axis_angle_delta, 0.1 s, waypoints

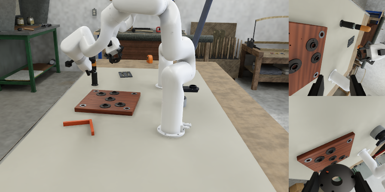R 397 -309 197, -25 69 -68, -87 14 47, 59. L 480 35 225, -17 -83 -54, 16 -56 81, 44. Camera 164 1414 565, 2 -94 -34, -100 -3 2

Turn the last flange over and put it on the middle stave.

right position: 1.5 13.4 3.8; rotation: 0.72 0.49 -0.49 25.0; gripper: 5.0
left position: -1.0 3.1 3.9; rotation: -0.82 0.44 0.38 25.7
